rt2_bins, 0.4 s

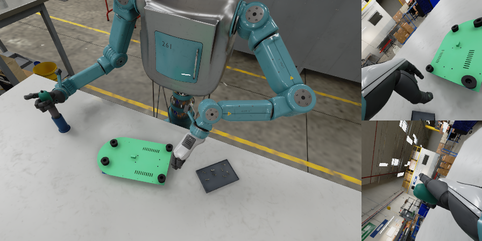R 499 -338 952, 31 85 42, 94 -34 -1, 0, tips 64 96 79, 22 48 89, 5 40 78. L 467 168 853, 0 0 -100, -96 26 0, 29, tips 15 -17 124, 16 -77 126, 7 -44 74. Base. Camera 795 252 1490, -61 -19 -77, -37 92 7

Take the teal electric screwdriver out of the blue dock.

0 130 129 147 128 132 126 255 128 128 128 128 126 127 128 127 127 128 128 128 128 128 128 180 128 128 128 128 128 128 128 128 128 128 128 128
